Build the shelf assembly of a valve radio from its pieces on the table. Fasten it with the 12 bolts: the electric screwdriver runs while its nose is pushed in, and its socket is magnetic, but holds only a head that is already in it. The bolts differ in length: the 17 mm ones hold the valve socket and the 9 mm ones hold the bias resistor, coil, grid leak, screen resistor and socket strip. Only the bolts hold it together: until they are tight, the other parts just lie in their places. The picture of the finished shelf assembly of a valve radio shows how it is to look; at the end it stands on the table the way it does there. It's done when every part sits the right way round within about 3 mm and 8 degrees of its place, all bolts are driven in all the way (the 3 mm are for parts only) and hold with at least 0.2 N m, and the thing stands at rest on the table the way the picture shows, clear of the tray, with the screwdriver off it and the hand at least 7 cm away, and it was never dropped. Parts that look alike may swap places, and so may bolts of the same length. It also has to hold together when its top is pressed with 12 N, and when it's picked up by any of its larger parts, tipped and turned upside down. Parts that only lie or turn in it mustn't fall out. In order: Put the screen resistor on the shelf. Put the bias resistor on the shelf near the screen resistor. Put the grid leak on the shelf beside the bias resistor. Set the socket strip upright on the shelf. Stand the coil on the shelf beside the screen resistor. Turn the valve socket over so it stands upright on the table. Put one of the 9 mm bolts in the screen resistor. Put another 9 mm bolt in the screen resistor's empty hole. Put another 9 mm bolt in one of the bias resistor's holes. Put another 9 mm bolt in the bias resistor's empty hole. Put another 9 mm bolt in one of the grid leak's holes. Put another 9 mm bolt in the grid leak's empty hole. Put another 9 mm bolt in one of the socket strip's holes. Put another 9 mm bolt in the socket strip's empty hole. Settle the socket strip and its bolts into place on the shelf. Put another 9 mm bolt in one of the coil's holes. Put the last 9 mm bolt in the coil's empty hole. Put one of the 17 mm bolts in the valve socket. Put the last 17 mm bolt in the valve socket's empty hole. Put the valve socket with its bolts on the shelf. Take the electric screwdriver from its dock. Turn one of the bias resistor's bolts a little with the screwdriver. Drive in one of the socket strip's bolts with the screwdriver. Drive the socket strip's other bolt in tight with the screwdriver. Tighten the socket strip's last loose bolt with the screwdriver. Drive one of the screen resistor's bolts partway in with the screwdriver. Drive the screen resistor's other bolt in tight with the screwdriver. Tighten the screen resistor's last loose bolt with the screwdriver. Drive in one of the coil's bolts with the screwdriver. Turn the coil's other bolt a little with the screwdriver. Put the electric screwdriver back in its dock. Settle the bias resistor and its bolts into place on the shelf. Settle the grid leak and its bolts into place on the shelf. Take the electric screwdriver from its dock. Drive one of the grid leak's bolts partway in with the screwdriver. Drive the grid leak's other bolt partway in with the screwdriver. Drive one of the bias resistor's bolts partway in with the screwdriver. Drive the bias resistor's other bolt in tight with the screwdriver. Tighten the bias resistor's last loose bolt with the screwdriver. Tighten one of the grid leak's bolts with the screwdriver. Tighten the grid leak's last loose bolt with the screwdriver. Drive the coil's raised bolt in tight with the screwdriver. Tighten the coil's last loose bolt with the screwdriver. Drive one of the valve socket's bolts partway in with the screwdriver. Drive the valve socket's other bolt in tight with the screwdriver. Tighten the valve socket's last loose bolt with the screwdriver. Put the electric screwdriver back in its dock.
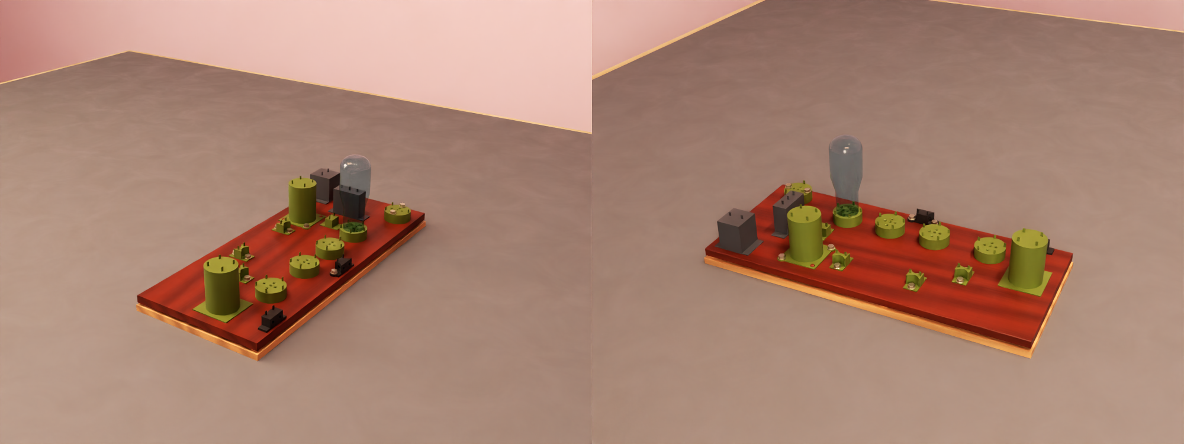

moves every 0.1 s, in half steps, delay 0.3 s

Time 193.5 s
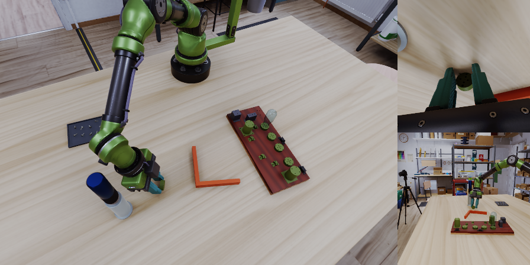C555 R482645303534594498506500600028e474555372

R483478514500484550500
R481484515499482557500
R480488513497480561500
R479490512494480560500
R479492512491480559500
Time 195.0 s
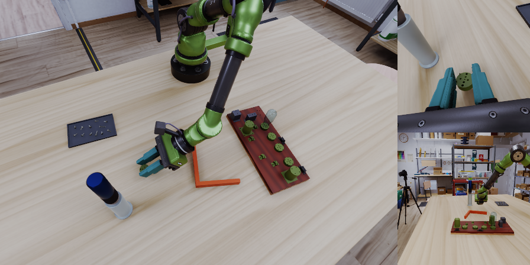C555 R469637311421551467461500592028e534551380

R499514503
R500510500498500501500
R500504500
hold
hold
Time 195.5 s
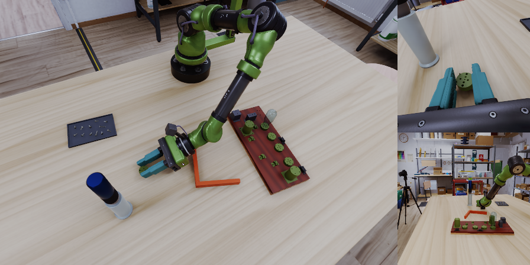C555 R468641312416534459456499590028e546564380

hold
hold
R500504500
R500508500
R500508500
R500508500500500500514
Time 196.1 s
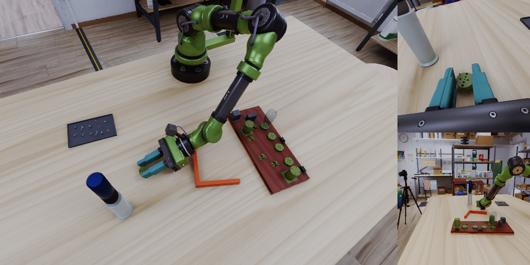C555 R468642312416534458456500590028e546565380

R500504500500500500506
hold
hold
hold
hold
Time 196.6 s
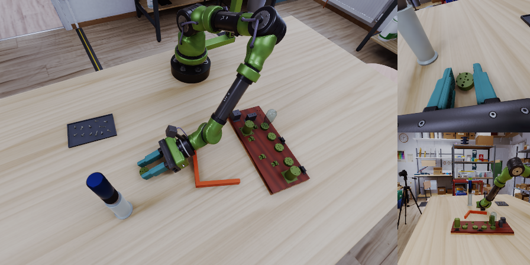C555 R468643312416534458456500590039e547566379

hold
hold
hold
hold
hold
Re506506503
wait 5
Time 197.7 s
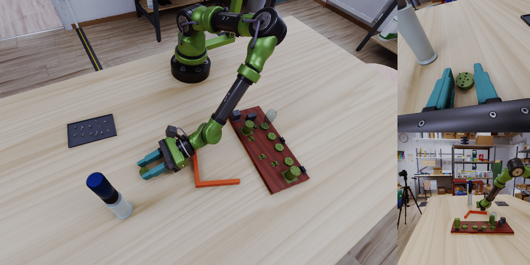C555 R468643312416534458456500590034e547567379

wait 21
R500496500
R498484501
R496468502502502499540
R490452508503506496540
R484438513504510491540
R477428520506514485540
R470424525507518483540
R465426528507522480540
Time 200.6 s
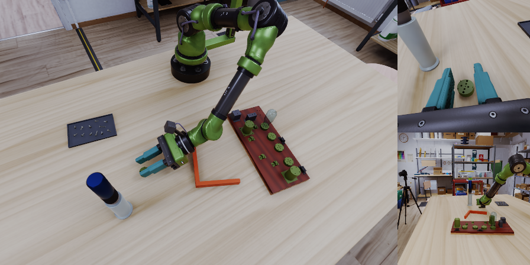C555 R467637313415536460457499590034e545560381

R461432533507526476528
R454442537507530471500
R448454542508532468500
R444470544506534465500
R443482545502536462500
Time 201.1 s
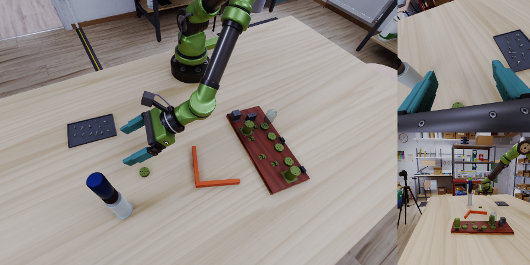C555 R459617320418552478474500597094e527537389

R444492547500538462500
R444500547498538462500
R444504547495538462500
R443504545491538462500
R443506542489538463500
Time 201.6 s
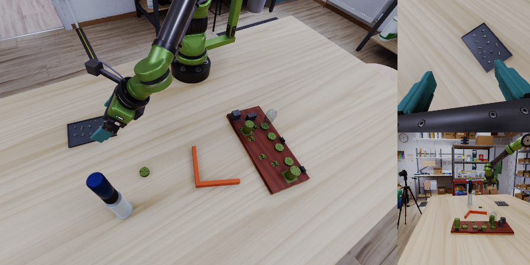C555 R444610332437578504507500600094e508528393

R442510541487538464500
R443514538484538466500
R447516536480538468500
R454520532483532473500
R463524527486524478500e463512495
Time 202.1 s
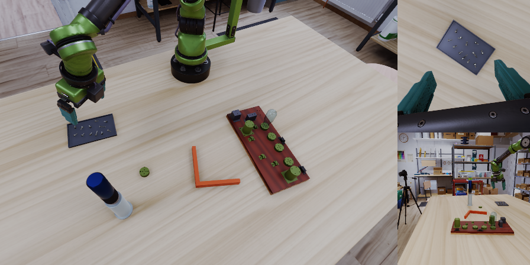C555 R429611344472595513542500591094e491528393

R474524519488518486500
R483524514491512491500e488512486
R490520508495506496500
R496514502499502498500
R498506501
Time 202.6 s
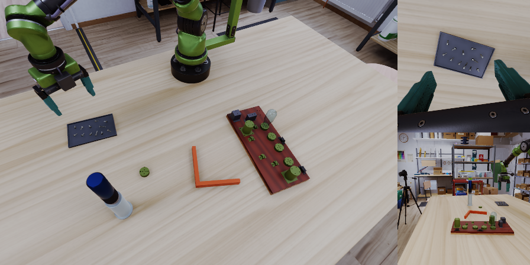C555 R418617352498600502565500576094e478531392

hold
hold
hold
hold
hold
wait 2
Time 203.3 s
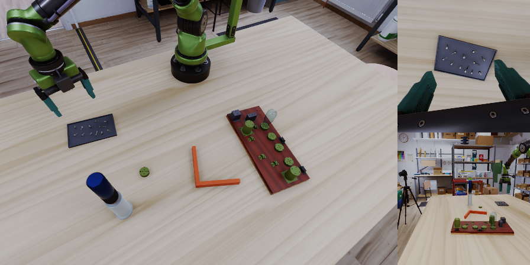C555 R416620353500600500567500574094e477533391

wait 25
R500490500500502500500e507500496
R498478501501506502500
R496476500504520503500
R494482501505536504500
R493492499508550507500
R492500498513560507500
R492504498512564505500
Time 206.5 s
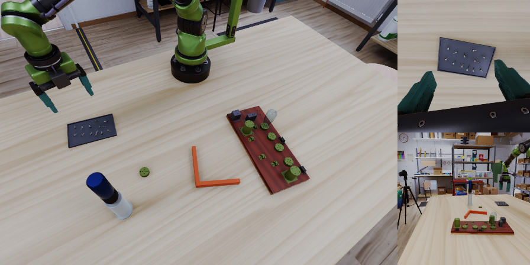C555 R416616353499600502575500566094e479533390

R493506499512564505500
R496516500513564502500
R497528499513564500460
R496550500513558500460
R496572500511546499460e484558459
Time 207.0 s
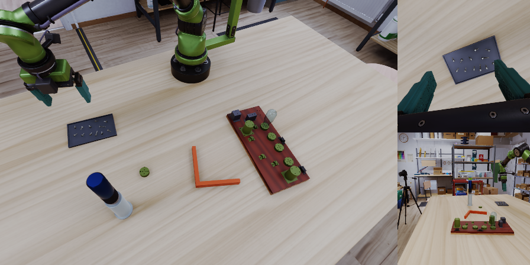C555 R414616353498599514599500515094e481538383

R497580499506534499460
R497572499504524500460
R497558499502516499465
R500544500500510500500
R502530499500506500500
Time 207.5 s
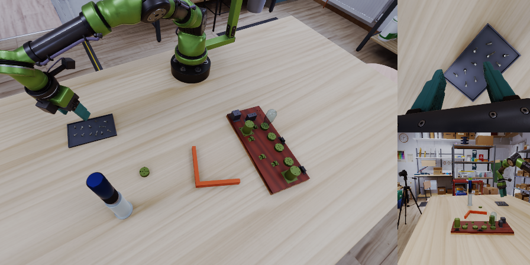C555 R413633353507597523596500471054e476552372

R502520499
R500510500
hold
hold
hold
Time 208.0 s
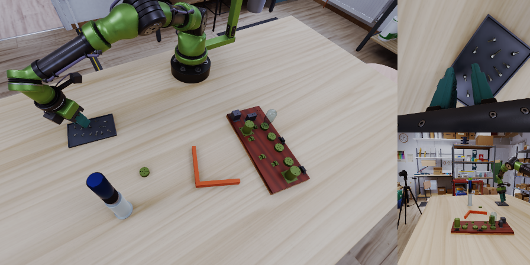C555 R413642352509597523593500464026e474558370

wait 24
R500500500500500500483
hold
hold
hold
hold
R500504500500502500500
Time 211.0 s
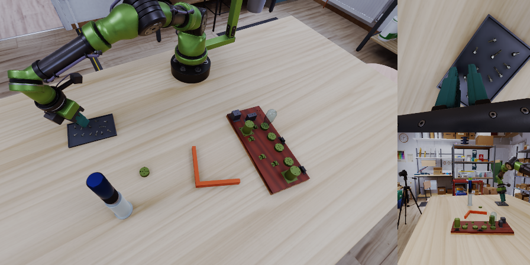C555 R413642353509597523593500464010e474558370

R501508502500508500500
R501510502
R500512500
R500512500
R500512500
